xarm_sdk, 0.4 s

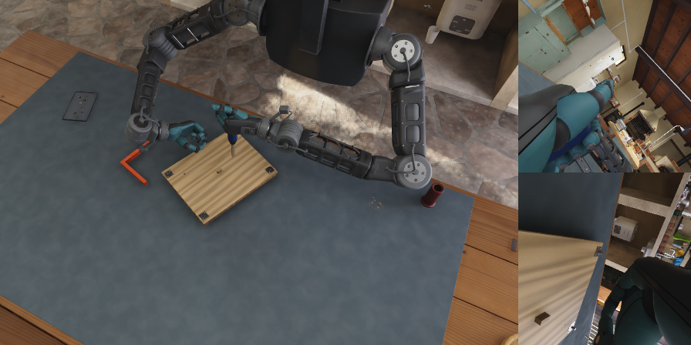R 382 -222 121, 4 92 -40, -98 -4 -20, 0, tips 18 40 106, 20 52 107, 6 44 69, -10 41 62. L 331 -175 311, -49 -87 7, -87 48 -6, 0, tips 61 -97 79, 22 -37 73, 5 -38 75, -11 -35 72. Base. Camera 1002 276 1172, -49 -24 -84, -44 90 0
right.set_servo_cartesian([381.5, -221.6, 120.8, -153.5, 63.8, -63.4])
right.set_gripper_position(0)
right.move_thumb(17.8, 40.0, 105.7)
right.move_index(19.7, 51.6, 106.7)
right.move_middle(6.4, 43.6, 69.5)
right.move_ring(-9.6, 40.8, 61.7)
left.set_servo_cartesian([331.2, -174.8, 311.2, -39.3, -84.6, 100.2])
left.set_gripper_position(0)
left.move_thumb(60.8, -97.4, 79.0)
left.move_index(21.6, -37.4, 73.2)
left.move_middle(4.8, -37.6, 74.5)
left.move_ring(-10.9, -35.1, 72.4)
base.move(0.0, 0.0, 0.0)

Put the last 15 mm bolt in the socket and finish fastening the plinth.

right.set_servo_cartesian([360.7, -309.6, 109.3, -141.4, 37.6, -42.3])
right.move_thumb(17.5, 35.6, 106.0)
right.move_index(17.9, 58.8, 107.7)
right.move_middle(6.4, 43.6, 73.8)
right.move_ring(-9.6, 40.5, 65.8)
left.set_servo_cartesian([305.0, -117.2, 267.9, -47.1, -86.5, 107.1])
left.move_thumb(58.7, -98.4, 79.0)
left.move_index(21.6, -39.0, 68.7)
left.move_middle(5.6, -40.5, 69.4)
left.move_ring(-11.0, -36.6, 68.8)
base.move(0.1, 0.0, 0.0)
